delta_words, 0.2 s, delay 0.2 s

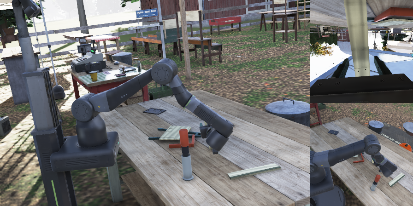R 205 596 1619, 1 1 100, -99 10 1, 69. Base. Camera 740, -3 27 96, 99 11 0

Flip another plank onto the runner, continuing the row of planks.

R up 1 close 6 B500500500
